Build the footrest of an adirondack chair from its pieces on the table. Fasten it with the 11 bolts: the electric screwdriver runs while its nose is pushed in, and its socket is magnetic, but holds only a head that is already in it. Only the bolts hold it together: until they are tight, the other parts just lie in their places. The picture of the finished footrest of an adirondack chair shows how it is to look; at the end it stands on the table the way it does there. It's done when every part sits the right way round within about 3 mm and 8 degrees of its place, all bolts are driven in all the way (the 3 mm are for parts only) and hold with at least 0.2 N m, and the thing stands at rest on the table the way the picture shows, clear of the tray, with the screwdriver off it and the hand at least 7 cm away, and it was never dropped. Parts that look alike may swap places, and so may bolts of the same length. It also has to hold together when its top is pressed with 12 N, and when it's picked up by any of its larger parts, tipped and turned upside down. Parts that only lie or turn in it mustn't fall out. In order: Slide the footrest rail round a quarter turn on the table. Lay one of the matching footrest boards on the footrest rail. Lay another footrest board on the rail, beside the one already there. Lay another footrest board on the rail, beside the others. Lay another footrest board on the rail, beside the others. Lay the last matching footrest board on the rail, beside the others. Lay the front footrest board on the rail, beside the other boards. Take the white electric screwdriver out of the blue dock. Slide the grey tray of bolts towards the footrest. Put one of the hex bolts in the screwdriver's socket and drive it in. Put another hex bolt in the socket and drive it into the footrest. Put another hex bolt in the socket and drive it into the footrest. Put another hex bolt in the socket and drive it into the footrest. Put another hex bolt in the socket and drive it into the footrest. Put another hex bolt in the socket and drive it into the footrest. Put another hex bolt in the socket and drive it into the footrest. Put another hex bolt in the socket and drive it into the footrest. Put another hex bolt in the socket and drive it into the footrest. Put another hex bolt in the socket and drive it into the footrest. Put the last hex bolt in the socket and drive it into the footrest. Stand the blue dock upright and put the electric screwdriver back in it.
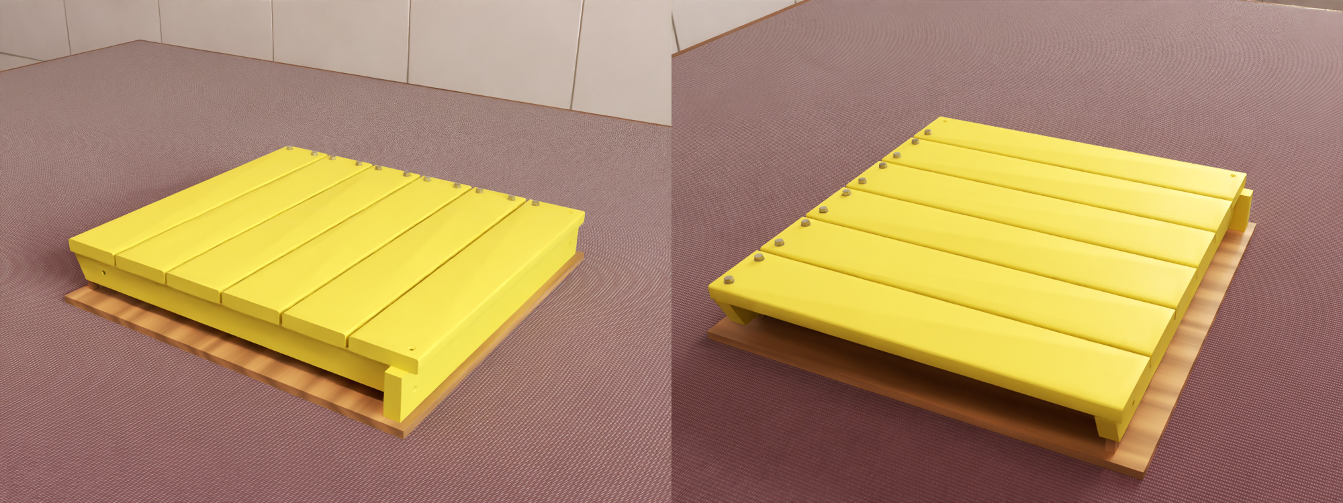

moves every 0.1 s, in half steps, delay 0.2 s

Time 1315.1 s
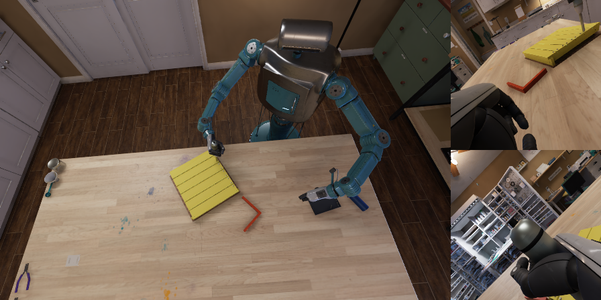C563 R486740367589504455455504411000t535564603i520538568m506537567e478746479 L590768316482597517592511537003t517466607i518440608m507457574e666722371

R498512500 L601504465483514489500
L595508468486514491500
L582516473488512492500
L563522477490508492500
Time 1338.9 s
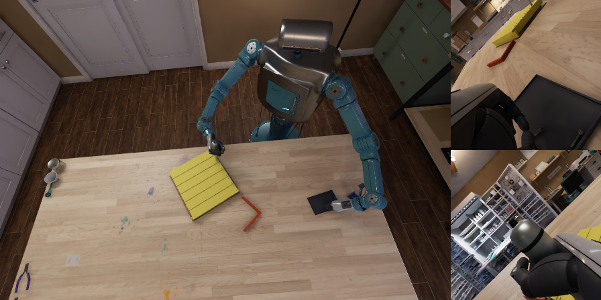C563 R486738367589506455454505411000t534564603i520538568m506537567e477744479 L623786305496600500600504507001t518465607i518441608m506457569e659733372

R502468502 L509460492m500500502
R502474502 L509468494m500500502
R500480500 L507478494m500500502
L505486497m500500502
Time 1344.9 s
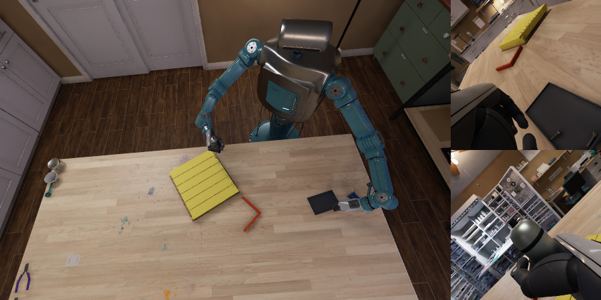C563 R487729367589505455455505411000t534564603i519538568m505537567e474742479 L625775303496600500600504507003t518466607i518439608m506457574e660728371

hold
Ri501507489
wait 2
Ri502507490
L500502500
L498506502500496500500
L495514507500492500500
L492524512500486502500
L491534514498482502500
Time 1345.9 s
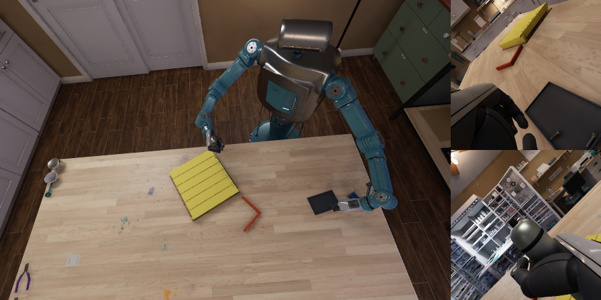C563 R486729367589505455455505411000t535564603i520538568m506537567e474742479 L625776303496600500599504510003t518466607i518439608m506457574e661729372

L493540514498482500500
L495540513500484500500
L496534509500488502500
Ri501508490 L497526505
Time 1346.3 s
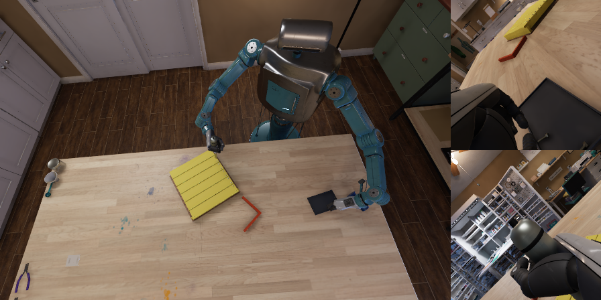C563 R487729367589505455455505411000t535564603i520538568m506537567e474742479 L623784306495600499597505522003t518466607i518439608m506457574e664734378

L498518500
L500510500
L500504500
hold
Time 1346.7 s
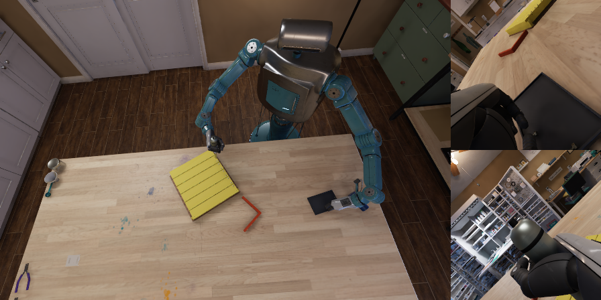C563 R487729367589505455455505411000t535564603i520538568m506537567e474742479 L622788307494600499597506525003t518466607i518439608m506457574e664736379

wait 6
L500502500
Rm499509489 L500506500
L502508502
L502510502
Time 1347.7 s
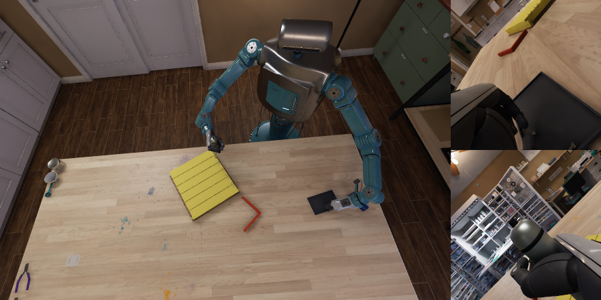C563 R487729367589505455455505411000t535564603i520538568m505537567e474742479 L622789307494600499597506524003t518466607i518439608m506457574e663736379

Rm500509490 L502510502
L502510502
L502510502500498498500
L502514500
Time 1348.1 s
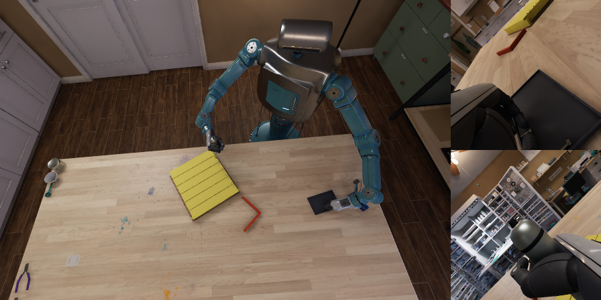C563 R486729368589505455455505411000t535564603i520538568m505537567e474742479 L623791307494600498597506525002t518465606i518439608m506457574e663737379

Rm501509490 L500500500500500500500t500501501
hold
Lt500502501i500501500
Li500501500
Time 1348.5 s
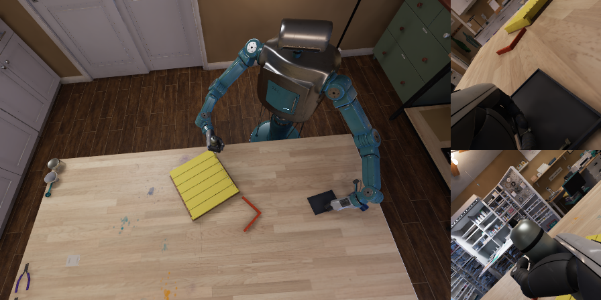C563 R487730367589505455455505411000t535564603i520538568m506537567e474742479 L623791307495600498597506525002t518465606i518439608m506457574e664737379

L500502500t499502501
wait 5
Lt500497501i500503500
Lt500499499i500502499m500499500
Lt501496498i501504498m500500497
Lt501496498i501504498
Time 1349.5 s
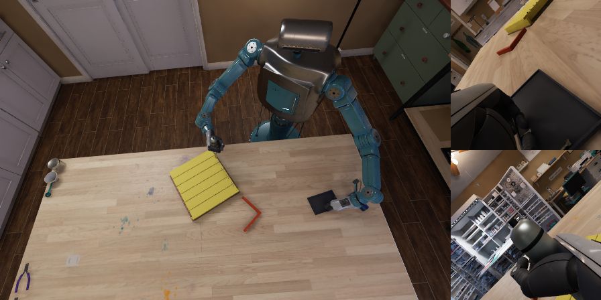C563 R487729367589505455455505411000t535564603i520538568m506537567e474742479 L623791307495600498597506525001t518465606i518441608m506457574e663737379

Rm500510490 Lt500497499m500500497
L500502500t500498500m500500497
L500504500t500498500i500502500m500500497
L500506500m500500497
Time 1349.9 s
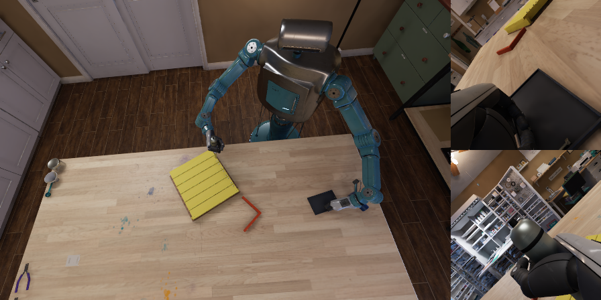C563 R487729367589505455455505411000t535564603i520538568m506537567e474742479 L623791307495600498597506525000t518461604i519445606m506457570e663737379

L500508500m500500497
L500510500m500500497
Lt500500501
L500508500i500500501m500499499
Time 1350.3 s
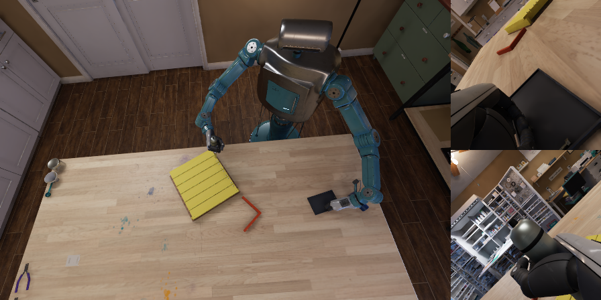C563 R486729368589505455455505411000t535564603i520538568m506537567e474742479 L623791307494600498597506525000t518461604i519446606m507457566e663737379

Lt500498500i500501500
Li500502500m500499499
hold
Lm500499498
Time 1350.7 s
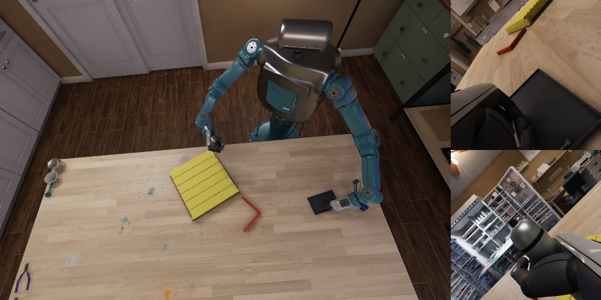C563 R487729368589505455455505411000t535564603i520538568m506537567e474742479 L623791307494600498597506525000t518461604i519446606m507456565e663737379

L502506500t500497500
hold
hold
L500508500t500497499
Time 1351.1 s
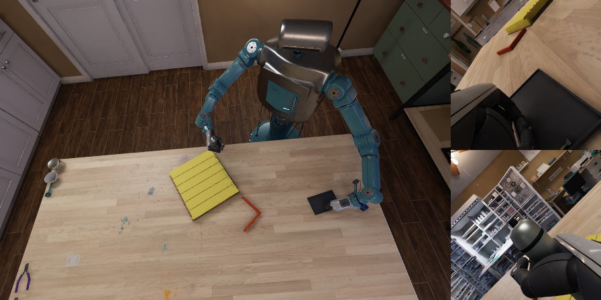C563 R487729368589505455455505411000t535564603i520538568m506537567e474742479 L623791307494600498597506525000t518460605i519447606m507455563e663737379

Li501503499
hold
Li500503499
hold
hold
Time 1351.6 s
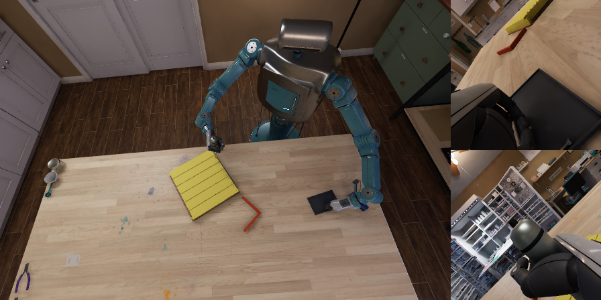C563 R487729368589505455455505411000t535564603i520538568m506537567e474742479 L623791306494600498597506525000t518460605i520447606m507455563e663737379

Rm500510491 Le485520505
hold
L500508502
hold
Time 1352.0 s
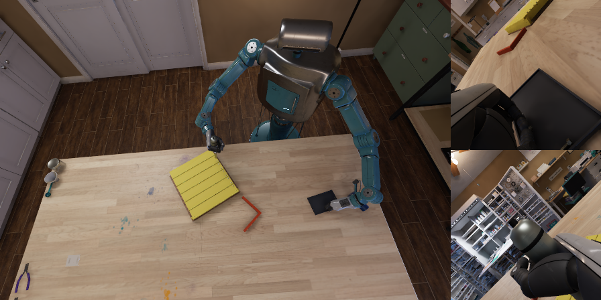C563 R486729368589505455455505411000t535564603i520538568m505538567e474742479 L623791307494600498597506525000t518460605i519447606m507455563e661739379

L500506502
Rm500509490 L502500502
L501496504502500498500
L500494508502498498500
L497494513500494500500
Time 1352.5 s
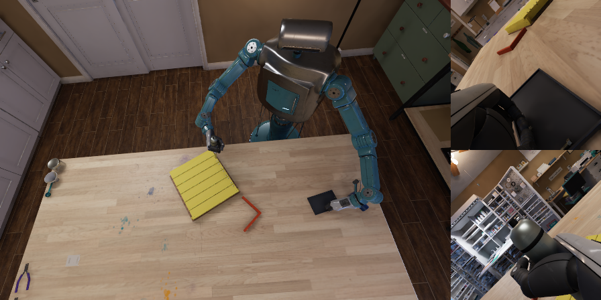C563 R486729367589505455455505411000t535564603i520538568m505538567e474742479 L623791307495600498597506525000t518460605i519447607m507455563e662739380

L492496518500490500500t500497499
L488498519500488500500
L483498518500484500500
L479498515500482502500i501504498
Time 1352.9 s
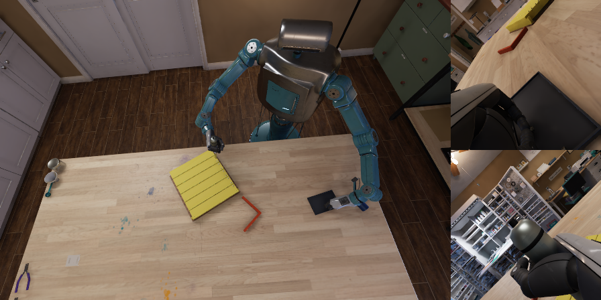C563 R487729367589505455455505411000t535564603i520538568m505537567e474742479 L622790310496600498595505530000t518460605i519447607m507455563e665740384

Rm500509489 L476500513500482502500
L477502509500482500500
L481502506500486500500
L489504504500492500500
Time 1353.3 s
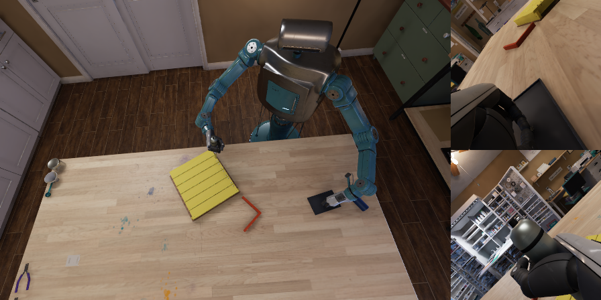C563 R487729367589505455455505411000t535564603i520538568m505537567e474742479 L617790313495600498591505542000t518460605i519447607m507455563e667743388

L496504503500496500500
hold
L500502500
hold
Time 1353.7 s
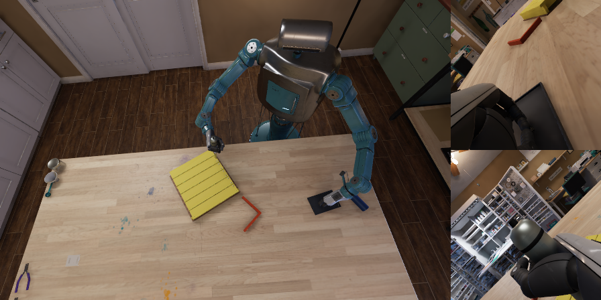C563 R487729367589505455455505411000t535564603i520538568m505537567e474742479 L615790313496600498588505547000t518460605i519447607m507455563e667744389

hold
hold
hold
hold
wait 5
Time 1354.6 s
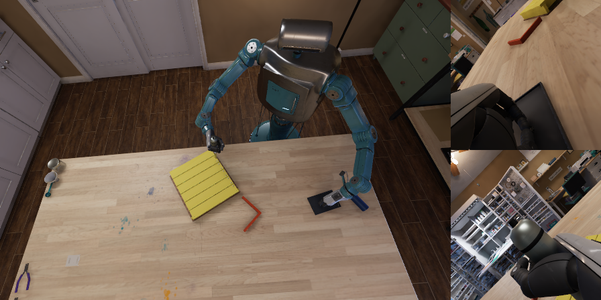C563 R487729367589505455455505411000t535564603i520538568m505537567e474742479 L615790313496600498588505547000t518460605i519447607m507455563e667744389

Lt500498499i500502499
Rm500509490 Lt500499500i500501500
Lt500501500i500499500
L500500500t500502500i500498500
Lt500503500i500497500
Lt500505500i499495500m500501502
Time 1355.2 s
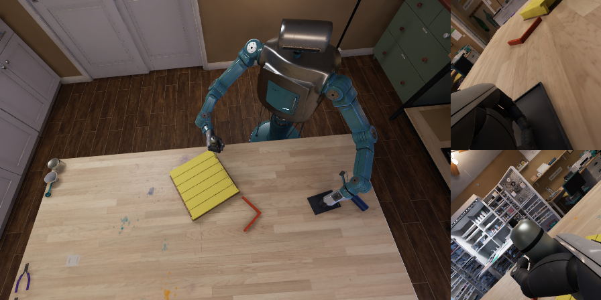C563 R487729367589505455455505411000t535564603i520538568m505537567e474742479 L615790313496600498588505547000t518460605i519446607m507455563e667744389

Li499495500m500501506
Lt500503501
L500496500m500500506
L500490500m500500502
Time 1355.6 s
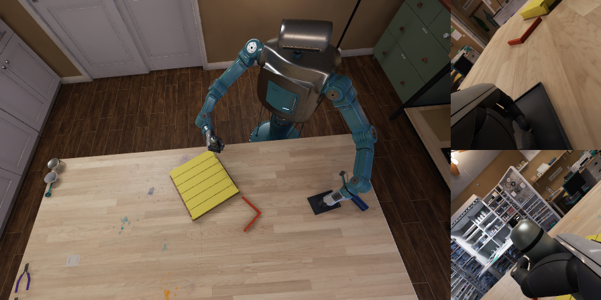C563 R487729367589505455455505411000t535564603i520538568m505537567e474742479 L615790313496600498588505547001t518465605i518441607m507456567e667744389

L500484500m500500502
L500484500m500500502
L502480500
L505468495500504500500m500500502
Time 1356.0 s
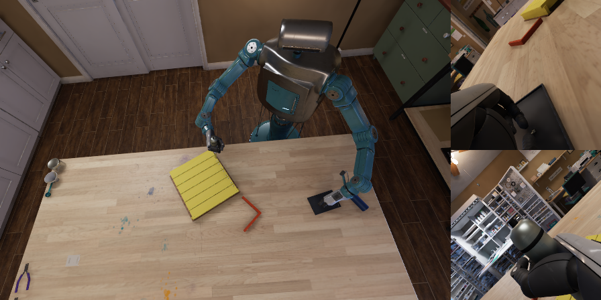C563 R487729367589505455455505411000t535564603i520538568m505537567e474742479 L615788313496600498588505547003t518466606i518440607m507456571e667743388

L509456492500508500500m500500502
L512452489500510502500
L514458489500510502500m500500502
L510470490500508500500
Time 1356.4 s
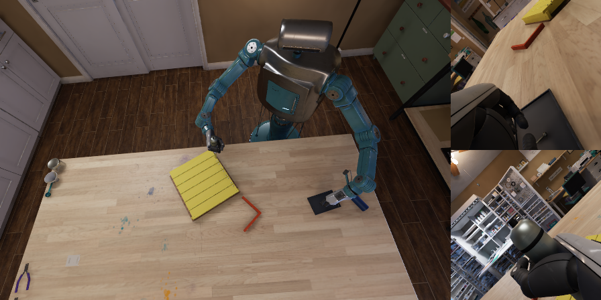C563 R487729367589505455455505411000t535564603i520538568m505537567e474742479 L616781312496600498590505544003t518466606i518440607m507456573e669739386

L505482493500506500500
hold
Rm501509490
hold
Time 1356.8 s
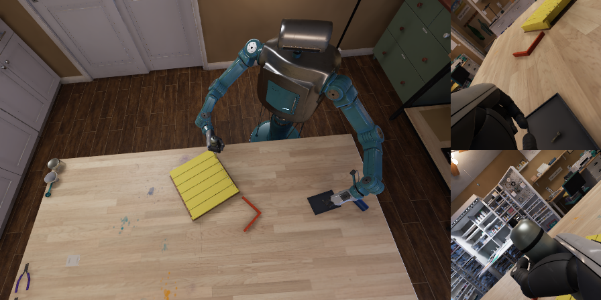C563 R487729367589505455455505411000t535564603i520538568m505537567e474742479 L618775310495600498592506539003t518466606i518440607m507456575e669737383

hold
hold
hold
hold
hold
hold
Rm500509490
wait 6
Rm499509490
Ri501508491
hold
hold
hold
Ri501508490
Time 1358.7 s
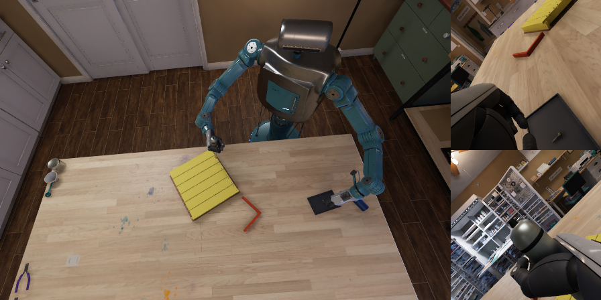C563 R487729367589505455455505411000t535564603i520538568m506537567e474742479 L618775310495600498592506539003t518466606i518440607m507456575e669737383

Rm501509490
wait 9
Ri502507490
hold
hold
hold
hold
hold
hold
hold
hold
Ri501507490
Rm499510490
hold
hold
hold
hold
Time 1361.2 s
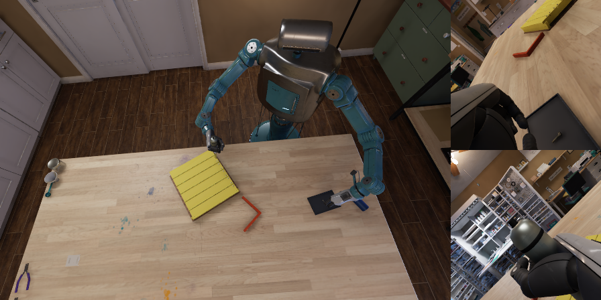C563 R487729367589505455455505411000t535564603i520538568m506537567e474742479 L618775310495600498592506539003t518466606i518440607m507456575e669737383

Ri501508490
Rm501509490
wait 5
L498506502500496500500
L496516503500494500500
L495530505500490500500
L493538508500488498500
L493540508498488498500
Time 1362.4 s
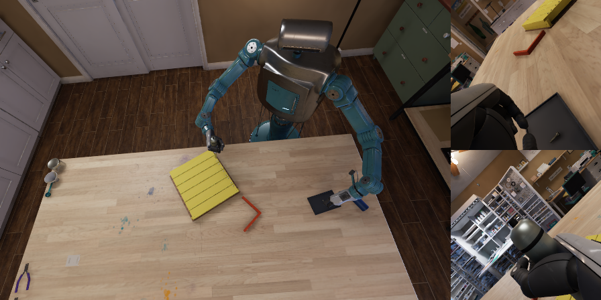C563 R487729367589505455455505411000t535564603i520538568m506537567e474742479 L617779311495600498590506543003t518466606i518440607m507456575e668738385

L493536506498490500500
Ri501507489 L496530503
L498522502500498500500
L500514502
